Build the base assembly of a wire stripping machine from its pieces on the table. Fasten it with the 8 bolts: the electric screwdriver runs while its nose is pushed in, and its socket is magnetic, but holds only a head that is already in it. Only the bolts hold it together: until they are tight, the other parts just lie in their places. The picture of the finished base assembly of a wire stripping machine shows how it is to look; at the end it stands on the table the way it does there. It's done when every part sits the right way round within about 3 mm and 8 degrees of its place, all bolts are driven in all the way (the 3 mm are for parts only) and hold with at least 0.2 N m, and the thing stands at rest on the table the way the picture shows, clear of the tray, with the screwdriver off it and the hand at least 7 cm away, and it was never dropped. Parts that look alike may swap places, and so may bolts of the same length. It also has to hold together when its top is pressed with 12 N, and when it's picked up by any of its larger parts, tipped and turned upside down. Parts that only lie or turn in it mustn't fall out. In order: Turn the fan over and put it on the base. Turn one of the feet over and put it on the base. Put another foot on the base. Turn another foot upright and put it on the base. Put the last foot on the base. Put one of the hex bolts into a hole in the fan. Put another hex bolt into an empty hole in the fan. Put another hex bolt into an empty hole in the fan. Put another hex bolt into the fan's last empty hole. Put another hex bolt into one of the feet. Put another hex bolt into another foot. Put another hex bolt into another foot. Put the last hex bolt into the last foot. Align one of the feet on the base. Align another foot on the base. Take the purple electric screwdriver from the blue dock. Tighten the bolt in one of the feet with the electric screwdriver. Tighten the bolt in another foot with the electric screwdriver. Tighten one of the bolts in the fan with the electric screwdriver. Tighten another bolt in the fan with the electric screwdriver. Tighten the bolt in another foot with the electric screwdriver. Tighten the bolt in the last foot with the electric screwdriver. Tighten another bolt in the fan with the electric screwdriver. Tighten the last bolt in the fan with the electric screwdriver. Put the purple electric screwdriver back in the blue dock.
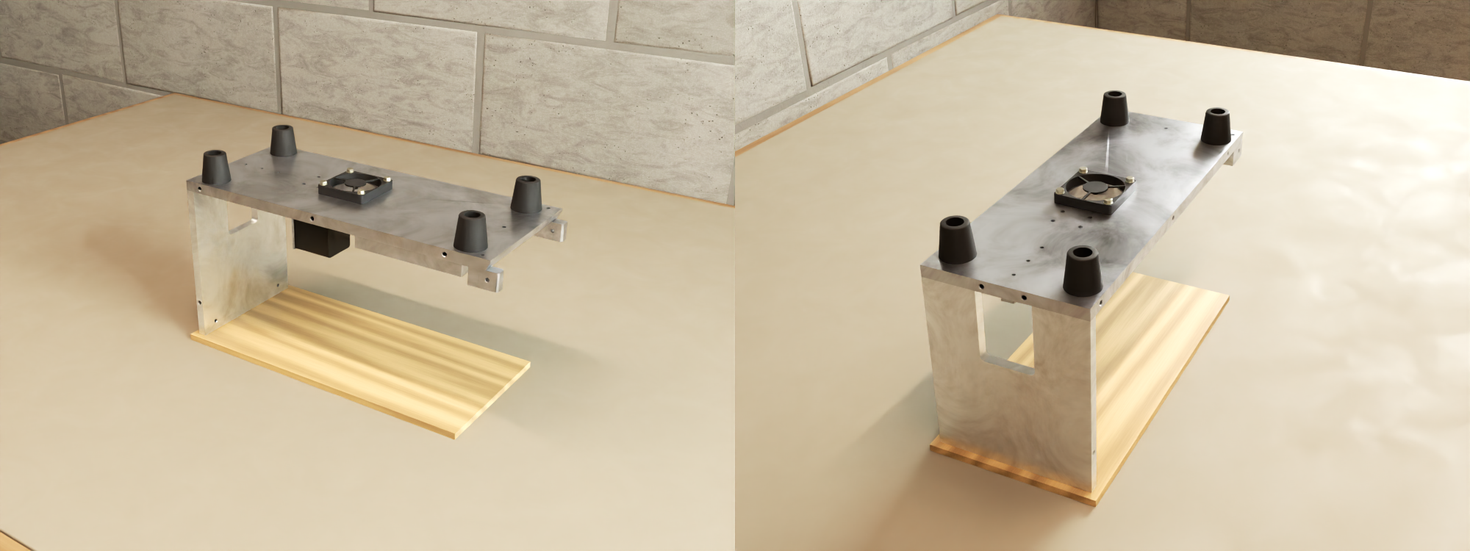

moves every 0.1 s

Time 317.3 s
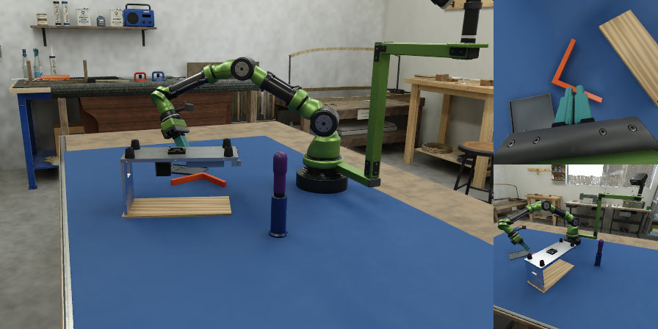C515 R454595616544581461465476410006e501523623

R503480470490511489500
R503479471490511489500
R503479472490510488500
R503481473490510488500
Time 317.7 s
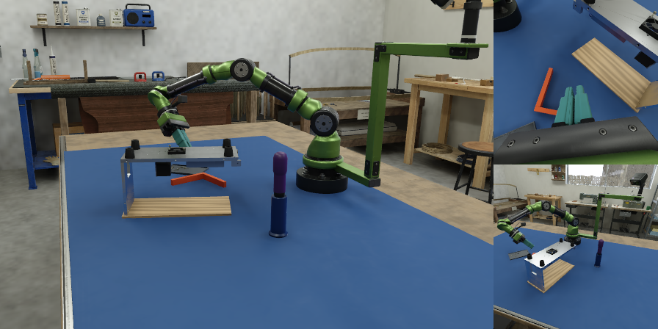C515 R455586603549566443446472421006e500524622

R504482473490510488500
R503482473490509487500
R503481472491509487500
R503481471491509487500
